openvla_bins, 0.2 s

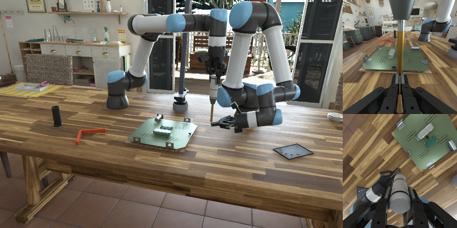R 199 -162 1165, -1 94 35, -52 -30 80, 35. L 219 47 1235, -94 12 32, 26 -35 90, 2. Camera 1338, 1 -93 -37

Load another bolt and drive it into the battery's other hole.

128 128 128 128 128 128 68 128 128 128 128 128 128 0
